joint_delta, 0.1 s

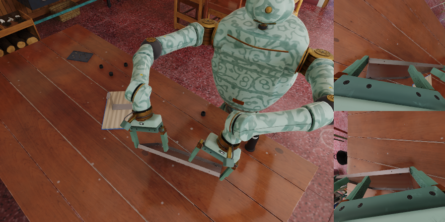R joints 108 28 -90 59 -102 86 -3, 691 -166 228, 23 33 -91, 19 -94 -29, 110. L joints 111 17 -96 69 -108 79 38, 663 44 225, 31 -26 -92, 8 -95 29, 110. Torso joints 247. Base. Camera 1088 150 972, -57 -35 -74, -52 85 -1

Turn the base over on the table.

R518494518492518509495500 L519497519494509499496500
